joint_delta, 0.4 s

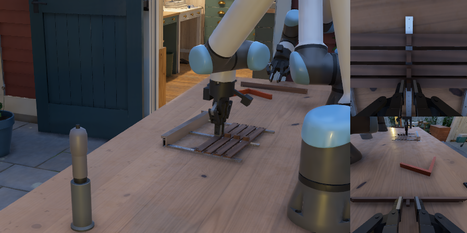R joints -72 27 107 81 72 13, 370 -692 51, 7 82 -57, 100 -8 0, 24. L joints 33 18 120 139 90 -154, 405 35 40, 2 0 -100, 13 99 0, 15. Camera 13 1418 513, 35 -89 -29, -93 -37 1

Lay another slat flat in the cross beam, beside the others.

R499519509529501499500
